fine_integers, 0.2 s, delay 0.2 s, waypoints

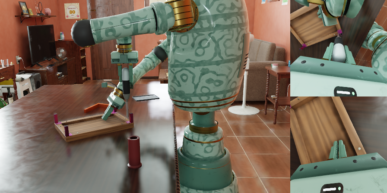R 462 63 26, 45 37 -81, 63 -77 -1, 4. L 325 98 227, 1 -2 -100, -95 -30 0, 32. Base. Camera -226 1250 483, 36 -90 -26, -93 -37 -3
46233,6286,2555,-26402,-9397,-8480,421,32518,9758,22655,25209,-18532,269,3199,0,0,0

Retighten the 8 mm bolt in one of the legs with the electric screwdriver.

46243,6271,2265,-26411,-9407,-8460,706,32541,9782,21755,25179,-18519,291,2197,-23,-24,-6
